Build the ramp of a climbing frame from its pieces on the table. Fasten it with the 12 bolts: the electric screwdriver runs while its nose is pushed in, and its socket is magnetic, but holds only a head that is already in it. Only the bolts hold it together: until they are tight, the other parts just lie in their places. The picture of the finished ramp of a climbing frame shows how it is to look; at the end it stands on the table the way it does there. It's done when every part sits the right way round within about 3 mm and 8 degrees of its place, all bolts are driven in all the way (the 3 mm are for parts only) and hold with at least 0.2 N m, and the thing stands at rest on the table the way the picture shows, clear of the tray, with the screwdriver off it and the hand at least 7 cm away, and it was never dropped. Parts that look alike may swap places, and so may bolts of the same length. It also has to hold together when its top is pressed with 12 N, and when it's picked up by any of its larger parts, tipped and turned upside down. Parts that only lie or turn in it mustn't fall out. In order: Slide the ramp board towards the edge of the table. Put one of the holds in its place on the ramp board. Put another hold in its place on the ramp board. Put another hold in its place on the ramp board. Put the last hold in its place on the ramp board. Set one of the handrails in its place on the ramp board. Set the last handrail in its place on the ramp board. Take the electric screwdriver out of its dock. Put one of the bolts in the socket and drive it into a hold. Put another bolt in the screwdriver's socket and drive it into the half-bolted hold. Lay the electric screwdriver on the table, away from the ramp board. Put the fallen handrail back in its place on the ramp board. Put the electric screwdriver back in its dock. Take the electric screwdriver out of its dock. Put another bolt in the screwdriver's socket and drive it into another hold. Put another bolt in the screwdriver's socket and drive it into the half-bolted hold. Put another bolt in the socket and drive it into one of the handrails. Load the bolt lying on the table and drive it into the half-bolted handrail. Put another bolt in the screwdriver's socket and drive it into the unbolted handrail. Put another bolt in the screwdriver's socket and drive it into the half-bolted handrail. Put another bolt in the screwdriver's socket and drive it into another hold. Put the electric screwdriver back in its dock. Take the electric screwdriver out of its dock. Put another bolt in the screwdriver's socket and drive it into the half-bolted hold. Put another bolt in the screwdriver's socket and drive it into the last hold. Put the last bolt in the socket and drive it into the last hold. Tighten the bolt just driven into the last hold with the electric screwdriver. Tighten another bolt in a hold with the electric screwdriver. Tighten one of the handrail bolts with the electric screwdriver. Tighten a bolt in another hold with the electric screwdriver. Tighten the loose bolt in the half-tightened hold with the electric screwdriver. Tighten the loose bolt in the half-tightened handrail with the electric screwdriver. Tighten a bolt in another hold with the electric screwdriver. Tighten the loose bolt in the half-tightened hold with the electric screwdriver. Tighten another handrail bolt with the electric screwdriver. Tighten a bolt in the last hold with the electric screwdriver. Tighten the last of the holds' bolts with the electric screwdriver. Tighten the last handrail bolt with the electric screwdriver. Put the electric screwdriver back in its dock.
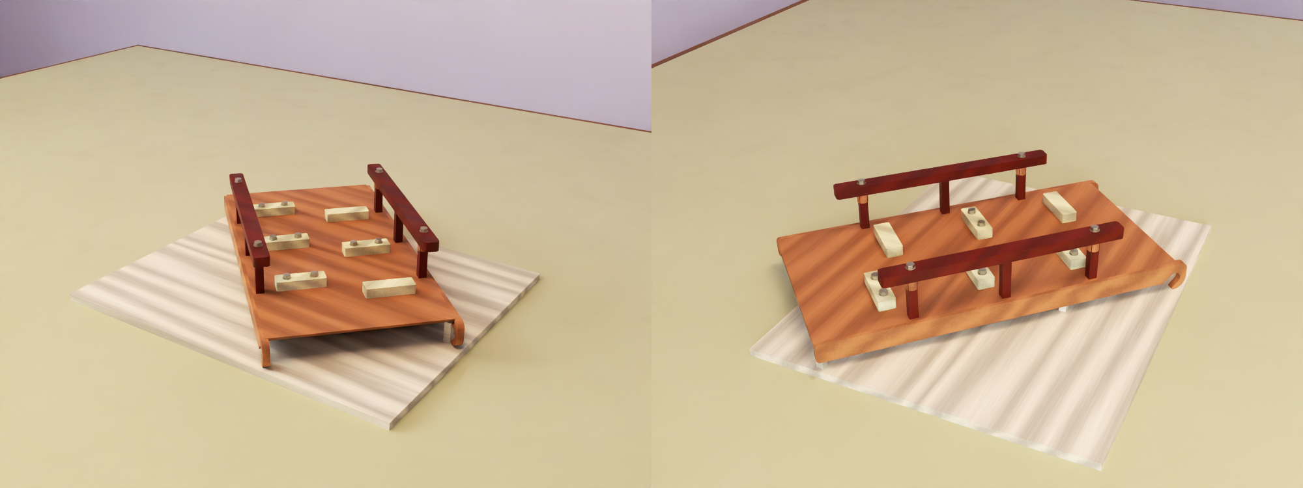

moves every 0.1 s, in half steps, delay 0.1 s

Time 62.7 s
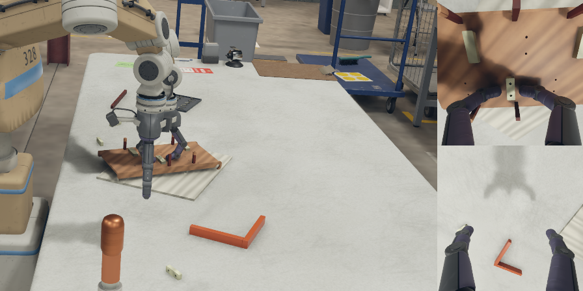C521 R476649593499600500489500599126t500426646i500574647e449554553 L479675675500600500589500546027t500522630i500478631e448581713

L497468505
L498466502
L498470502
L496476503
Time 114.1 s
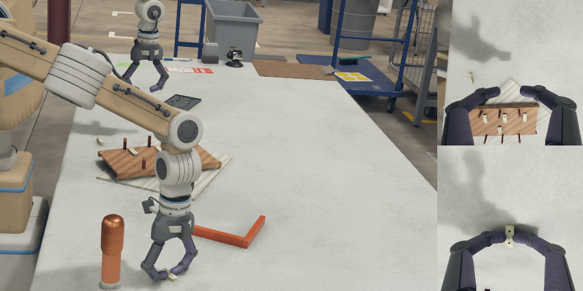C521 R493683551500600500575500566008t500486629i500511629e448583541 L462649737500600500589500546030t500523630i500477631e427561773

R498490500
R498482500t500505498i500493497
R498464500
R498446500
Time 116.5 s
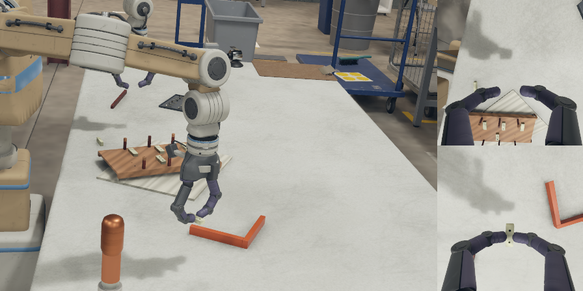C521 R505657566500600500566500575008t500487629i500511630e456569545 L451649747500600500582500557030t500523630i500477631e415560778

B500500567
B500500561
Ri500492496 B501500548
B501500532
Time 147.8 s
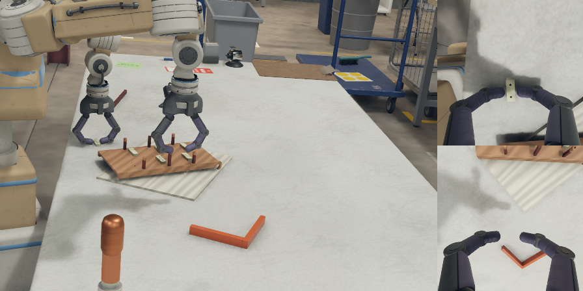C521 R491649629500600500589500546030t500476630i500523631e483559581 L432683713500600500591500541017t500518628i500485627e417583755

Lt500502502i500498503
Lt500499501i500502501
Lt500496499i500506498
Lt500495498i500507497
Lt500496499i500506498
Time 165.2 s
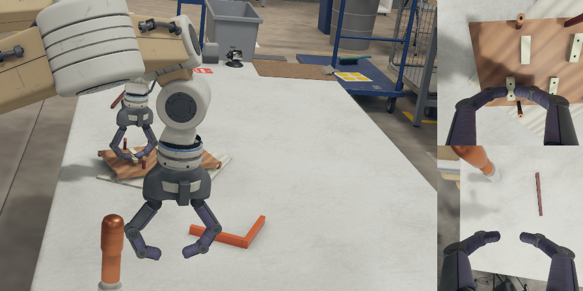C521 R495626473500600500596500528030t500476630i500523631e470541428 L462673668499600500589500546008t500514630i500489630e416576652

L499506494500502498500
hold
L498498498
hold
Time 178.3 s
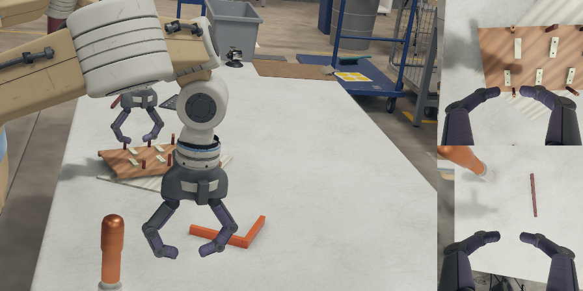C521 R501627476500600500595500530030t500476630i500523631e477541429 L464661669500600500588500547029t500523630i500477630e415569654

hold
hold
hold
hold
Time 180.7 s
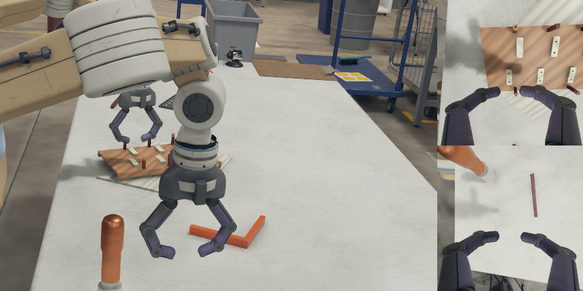C521 R500627476500600500595500531033t500475630i500525631e477541429 L463660667500600500588500548029t500523630i500477630e414569654

R527546525500492500500 L496482438
R537562536502488500500 L493480418
R543572543502486498500 L495478407
R545578546502484498500 L495478401
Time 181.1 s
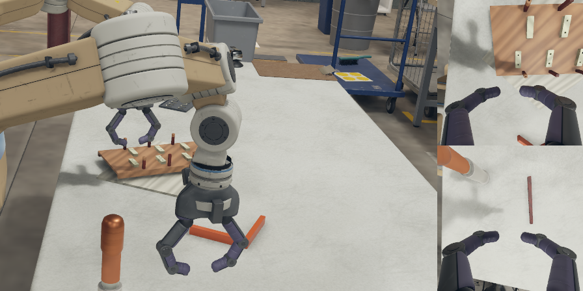C521 R507638482499600500593501537034t500475630i500525631e482546437 L463657654501600501588499548029t500523630i500477630e412567655

R545580546502484498500 L495478399e523476483
R543578545502484498500e525566569 L493478400
R536574538502488498500 L490474402
R526570532502490498500 L490474402e534478473
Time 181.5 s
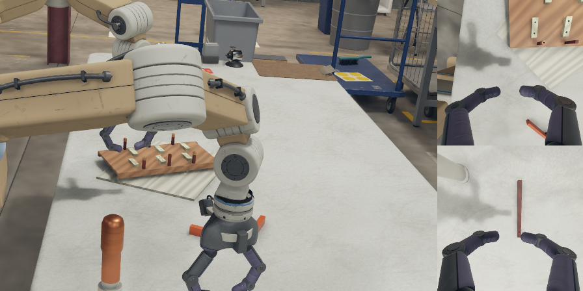C521 R516655492499600500588501547034t500475630i500525631e488557450 L462653634501600501588499547029t500523630i500477630e415563653

R518558519502494498500 L493476418e537470469
R509550506 L496482434
R504536499e504536509 L498488458
R497526496 L498494480
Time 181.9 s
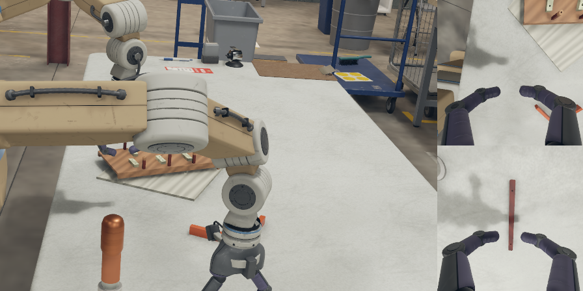C521 R520667495499600500586501550034t500475630i500525631e490567459 L461649618501600501588499548029t500523630i500477630e420558648

R498514498 L499496492
hold
R498500500
R498498498
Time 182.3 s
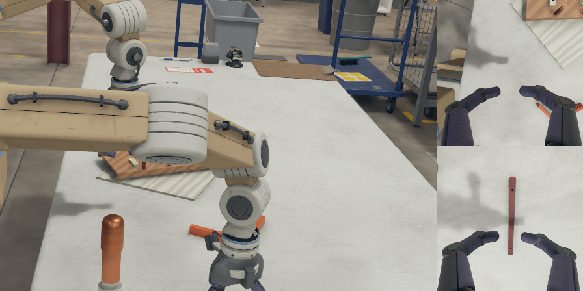C521 R520670495500600500586500550034t500475630i500525631e490571459 L461649617500600500588500548029t500523630i500477630e422558647

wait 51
R498498498t500502500i500499500
R498502500t500504499i500496498
R500512500500498500500t500505498i500493497
R500528500t500505498i500492497
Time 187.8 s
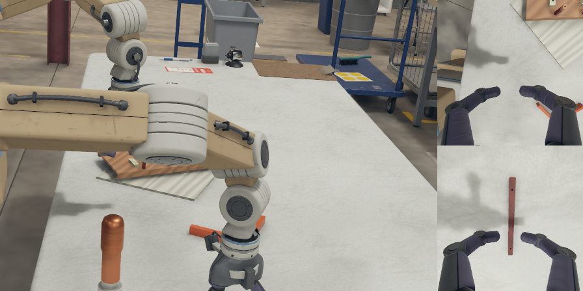C521 R520670495500600501586500550031t500476630i500524630e490571459 L461649617500600500588500548029t500523630i500477630e422558647

R500540502
R498540502t500503500i500496499
R498532500t500503500i500497500
R498524498t500498502i500504503 L498496498
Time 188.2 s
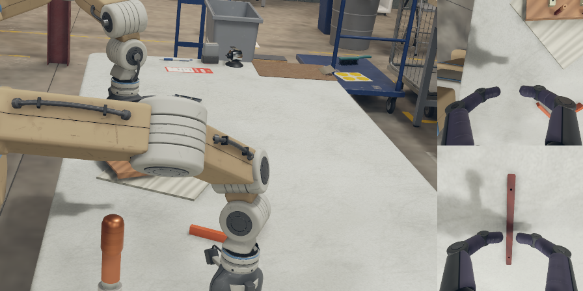C521 R521677496499600500586500551019t500481628i500517628e490577461 L461649617500600500588500548029t500523630i500477630e422558647

R497520496
R498512498
R498506498
R498500500
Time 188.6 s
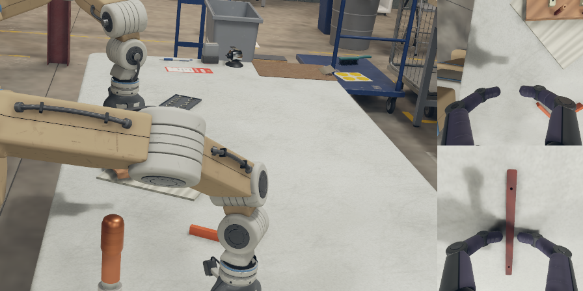C521 R520682496499600500586500551022t500480630i500519630e490580463 L461649617500600500588500548029t500523630i500477630e422558647

hold
hold
Rt500500501i500502501
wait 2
Ri500502502
hold
Rt500499501i500503502
Rt500500501i500500501
Rt500503499i500497499
Rt500505498i500494497
Rt500505498i500493497
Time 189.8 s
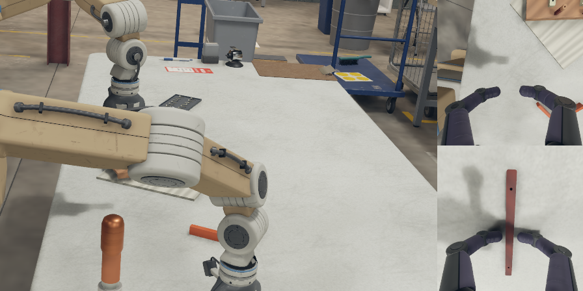C521 R520682496500600500586500551023t500480630i500519630e490581463 L461649617500600500588500548029t500523630i500477630e422558647

Ri500494498
R498498498t500502500
Rt500503500i500497500
Ri500497500
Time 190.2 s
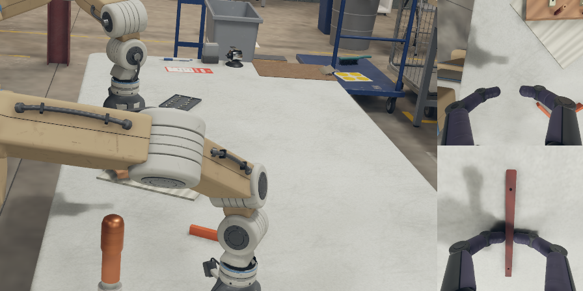C521 R521683496500600500586500551011t500485628i500512627e490581463 L461649617500600500588500548029t500523630i500477630e422558647

Rt500503500i500496500
R498500498t500504500i500495499
Rt500504499
Ri500495498
Rt500504499i500494498
R498500498
R498496498
R498492498
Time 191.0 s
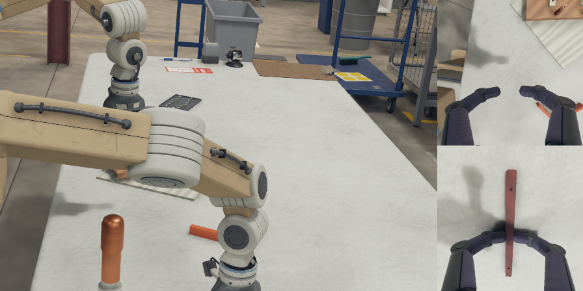C521 R520683496500600500586500551008t500487629i500511629e490581463 L461649617500600500588500548029t500523630i500477630e422558647

R498488498i500494497
R498482498t500505498i500493497
R495468497
R495450497
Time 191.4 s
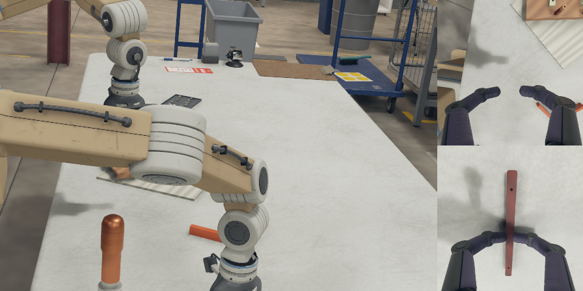C521 R521680496500600501586500551008t500487629i500511629e490579462 L461649617500600500588500548029t500523630i500477630e422558647

R497432496i500493496
R497420496t500504498e500446492
R498414498
R498424502
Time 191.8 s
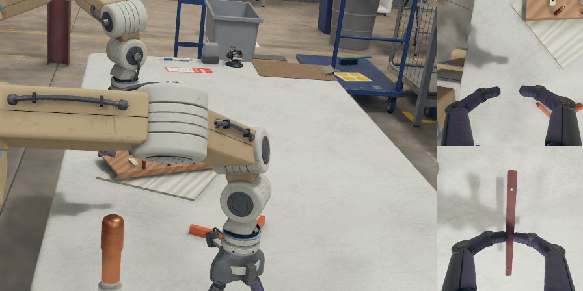C521 R520666496500600501586499551008t500487629i500511629e490571458 L461649617500600500588500548029t500523630i500477630e422558647

R498446500
R498470498
R498486498
Ri500493496
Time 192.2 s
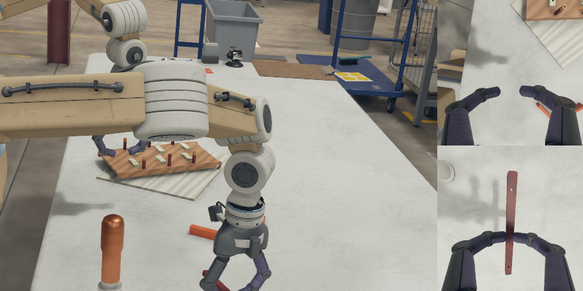C521 R521657496500600501586500551008t500487630i500511629e490563457 L461649617500600500588500548029t500523630i500477630e422557647

hold
hold
hold
hold
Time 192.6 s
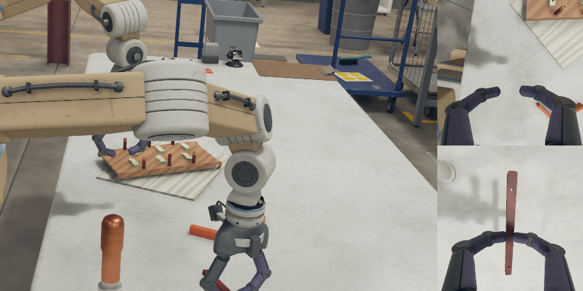C521 R521657496500600501586500551007t500487629i500511629e490563457 L461649617500600500588500548029t500523630i500477630e422557647

Ri500493496
hold
Rt500504498 B500501500
B501505500
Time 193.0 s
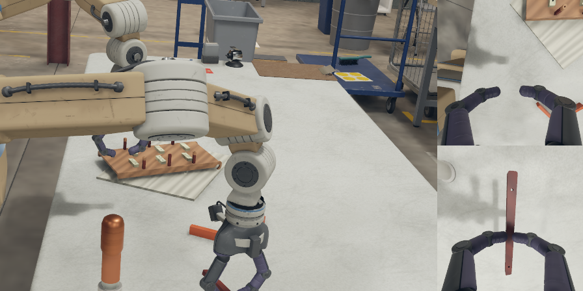C521 R521657496500600500586500551007t500488629i500511629e490563457 L461649617500600500588500548029t500523630i500477630e422557647

B502512500
B504521500
B505529499
B506536499
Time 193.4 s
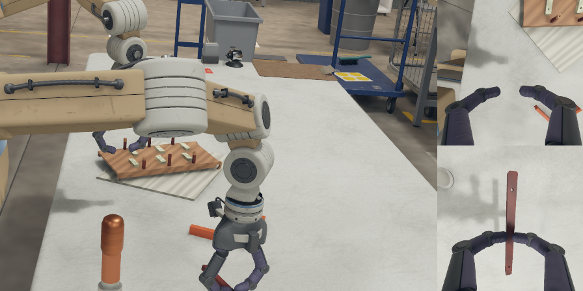C521 R520657502500600501586500551006t500488629i500511629e489563462 L460649623500600500588500547029t500523630i500477630e421557652

R496496501 B507543499
B509549500
B510554500
Ri500493496 B510559499
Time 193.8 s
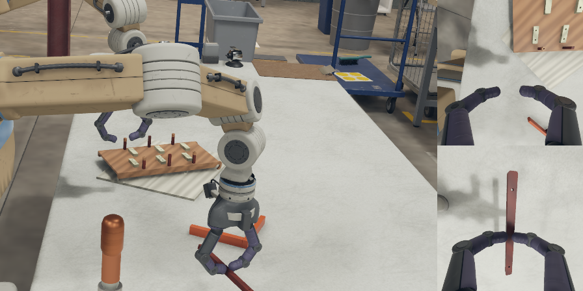C521 R518657520500600501586500551006t500488629i500510629e487563479 L458649641500600500588500547029t500523630i500477630e420557669

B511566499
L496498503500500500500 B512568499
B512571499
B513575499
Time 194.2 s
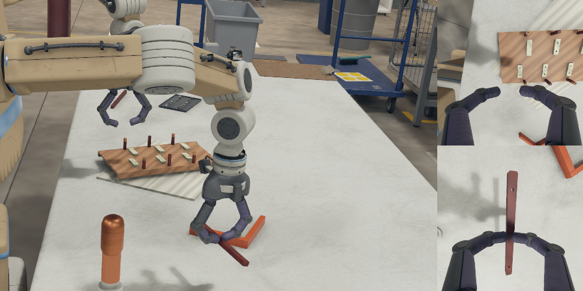C521 R515657547500600501586500551005t500488629i500510629e484563504 L456649668500600500588500547029t500523630i500477630e417557694

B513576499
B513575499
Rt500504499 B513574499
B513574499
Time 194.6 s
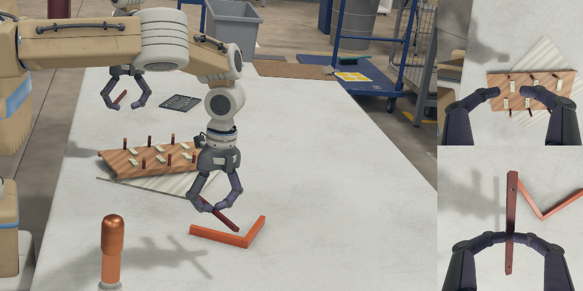C521 R511657578500600500586500550005t500488629i500510629e481563535 L453649699500600500588500547029t500523630i500477630e414557725

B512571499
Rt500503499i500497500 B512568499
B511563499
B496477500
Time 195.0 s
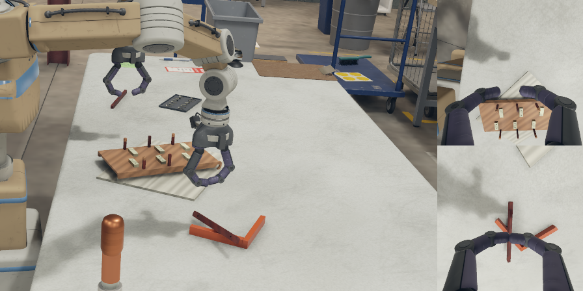C521 R508657607500600500587500550000t500492628i500505627e478563564 L450649728500600500589500547029t500523630i500477630e412557755

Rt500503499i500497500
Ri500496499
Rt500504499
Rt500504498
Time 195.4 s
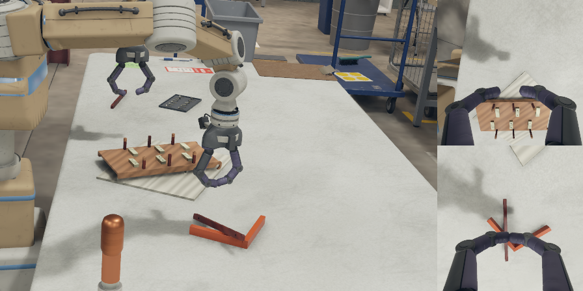C521 R513658600499600501586501551000t500492629i500505628e482564564 L453649721499600501588500547029t500523630i500477630e415556754

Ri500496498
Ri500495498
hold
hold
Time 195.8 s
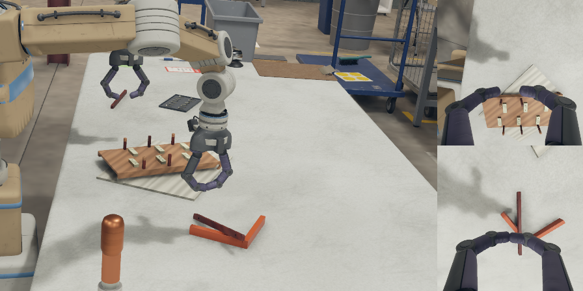C521 R508656597500600500587500550000t500493629i500505628e477563558 L450649718500600500589500546029t500523630i500477630e411558748

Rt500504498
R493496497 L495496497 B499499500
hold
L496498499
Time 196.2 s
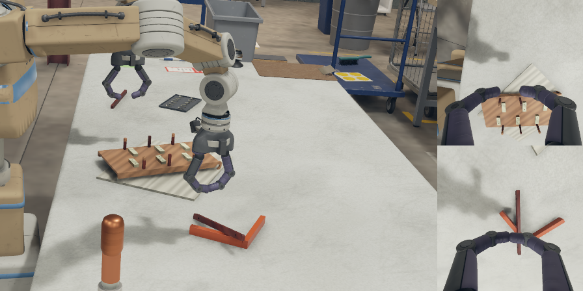C521 R509657596500600500587500550000t500493629i500505629e478563558 L451649718500600500589500546029t500523630i500477630e412557748

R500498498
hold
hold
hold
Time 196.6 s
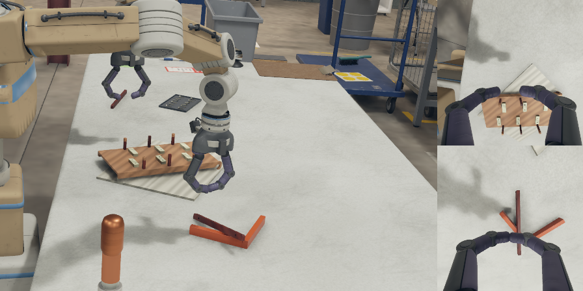C521 R509657596500600500587500550000t500493629i500505629e477563558 L451649718500600500589500546029t500523630i500477630e412558748

hold
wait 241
Rt500502498i500497498
R498498498t500496499i500504500
R502506500496498499500t500491501i500511502
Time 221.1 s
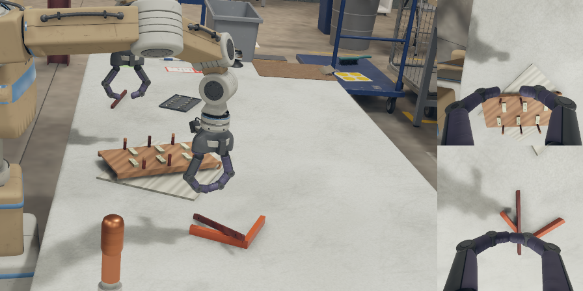C521 R509657596500600501587500550000t500493629i500505629e477563558 L451649718500600500589500546029t500523630i500477630e412558748

R505514503492496500500t500490501i500512502
R509524506487496498500
R512530508485496499500
R514534508485496499500
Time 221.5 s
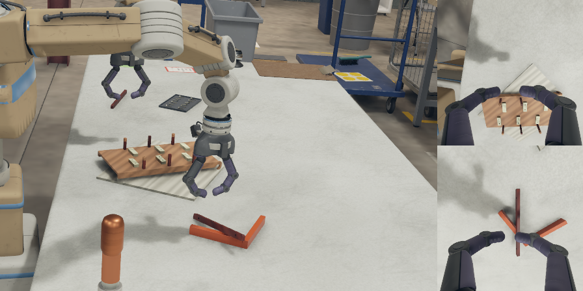C521 R510659597500600497586502551015t500484630i500515630e477566564 L451649718500600500589500546029t500523630i500477630e412558748

R516534507485494497500i500501500
R515530505485494497500
R511526506487494496500
R507516507491496498500
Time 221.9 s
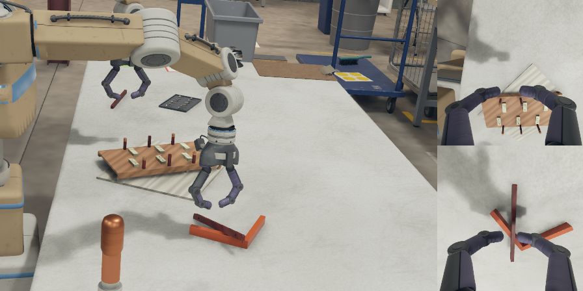C521 R514667598501599485584508554020t500482630i500518630e475573578 L451649718500600500589500546029t500523630i500477630e412558748

R501506504
R498500498
hold
hold
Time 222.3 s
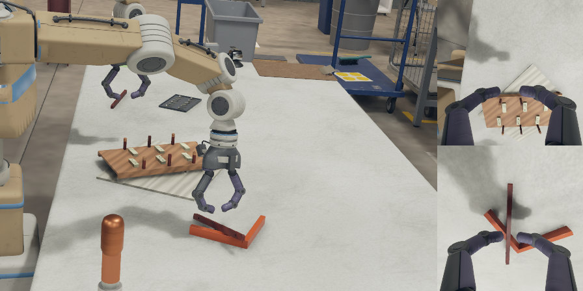C521 R515670600502598481583509555020t500482630i500518630e473578585 L451649718500600500589500546029t500523630i500477630e412558748

hold
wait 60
R495498497
R495504495
R497510493
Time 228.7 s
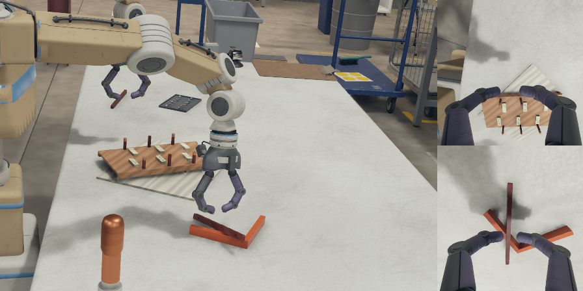C521 R515670600502598481583509555020t500482630i500518630e473578584 L451649718500600500589500546029t500523630i500477630e412558748

R496518491
R496524491
R494524491
R495520493
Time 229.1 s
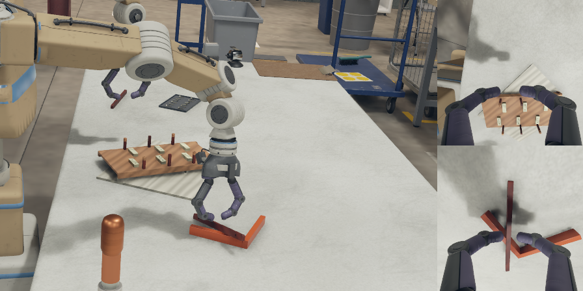C521 R515675598502598481583509555020t500482630i500518630e472581585 L451649718500600500589500546029t500523630i500477630e412558748

R497512494
R495508495
hold
hold
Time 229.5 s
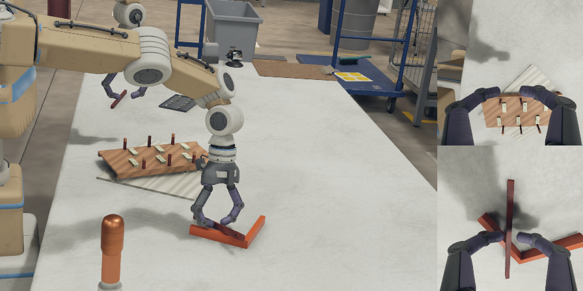C521 R515678598502598481583509555020t500482630i500518630e472584585 L451649718500600500589500546029t500523630i500477630e412558748

R497496496
Rt500501500
Rt500503499i500496499
Rt500505498i500493497
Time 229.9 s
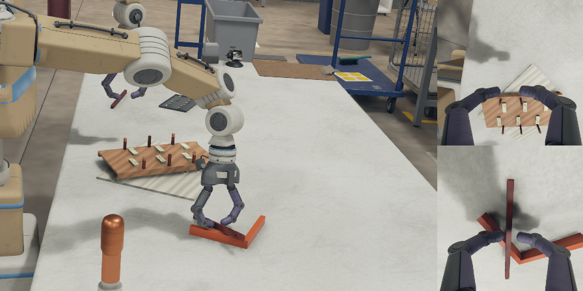C521 R515678598502598481583509555019t500482630i500518630e472584585 L451649718500600500589500546029t500523630i500477630e412558748

Rt500505498i500492497
Rt500503499i500496499
Rt500503499i500497499
Rt500503499i500497499
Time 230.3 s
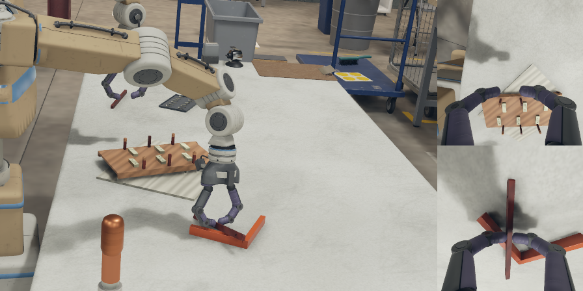C521 R515678598502598481583509555007t500487628i500511628e472584585 L451649718500600500589500546029t500523630i500477630e412558748

Rt500503499i500496499
Rt500503499i500496499
Rt500503499i500496499
Rt500504499i500496499
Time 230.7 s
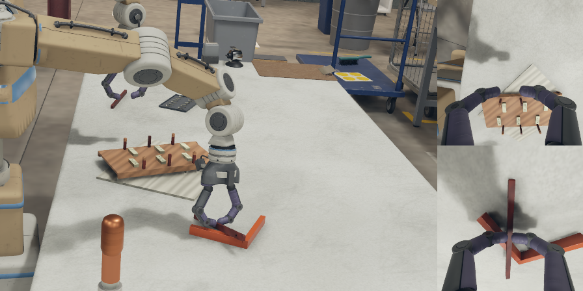C521 R515678598502598481583509555004t500489628i500509628e472584585 L451649718500600500589500546029t500523630i500477630e412558748

Ri500495499
hold
Rt500504498
Rt500505498i500494498
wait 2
R495496495
R495492495i500494497
R495484495
R495474495504500501500
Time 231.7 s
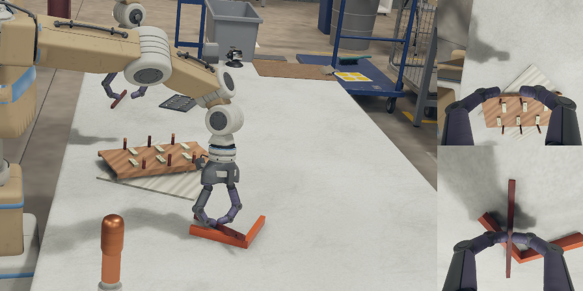C521 R515677598502598481583509555003t500489630i500509629e472583585 L451649718500600500589500546029t500523630i500477630e412558748

R491470494513500502500
R490470492519500503500
R489472494523500502500
R489474496521500504500
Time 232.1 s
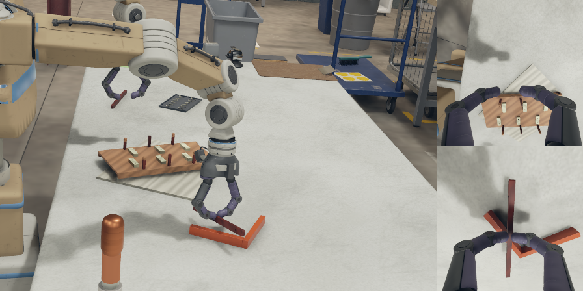C521 R514672597501599488583506556003t500490630i500509629e476577575 L451649718500600500589500546029t500523630i500477630e412558748

R491480496517500503500
R495486497511500502500t500505497
hold
hold
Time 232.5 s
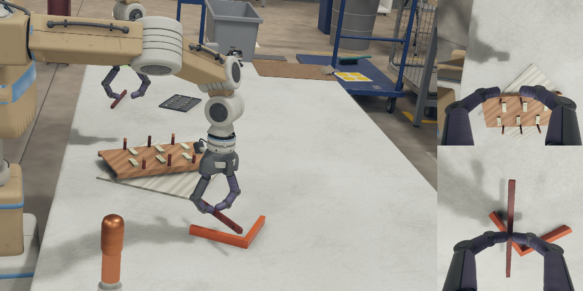C521 R513669597500600500583500556003t500490630i500509629e478573564 L451649718500600500589500546029t500523630i500477630e412558748

hold
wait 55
Ri500494498
hold
hold
